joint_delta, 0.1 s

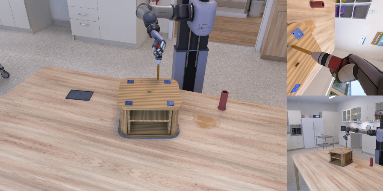R joints 120 70 68 75 -74 -42 -71, 626 -411 366, 60 -43 -68, 57 82 -2, 0, tips 15 43 99, 17 46 105, 5 39 101, -11 41 102. Torso joints 786. Base. Camera 1776 -608 912, -82 10 -56, 12 99 1

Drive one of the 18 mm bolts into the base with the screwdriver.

R501512499512496506498500t508526481i499474485m499498498r500500500 B500500500
